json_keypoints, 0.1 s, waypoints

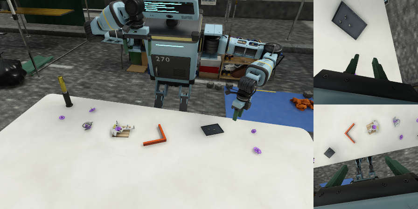R 416 -115 454, 0 0 -100, 0 -100 0, 110. L 385 438 112, 0 -1 -100, -81 59 -1, 40. Base. Camera 1318 199 818, -79 -19 -59, -23 97 -1
{"right": {"points": [416.1, -115.3, 574.2, 416.2, -50.0, 454.4, 416.3, -180.0, 454.1]}, "left": {"points": [384.9, 438.3, 231.7, 361.2, 455.3, 111.5, 409.7, 420.1, 111.9]}, "base": [0.0, 0.0, 0.000]}

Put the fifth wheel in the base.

{"right": {"points": [415.6, -115.6, 574.7, 415.8, -50.2, 454.9, 415.9, -180.2, 454.5]}, "left": {"points": [379.0, 486.5, 208.1, 350.5, 494.7, 88.1, 408.4, 479.3, 88.2]}, "base": [0.0, -0.5, 0.000]}
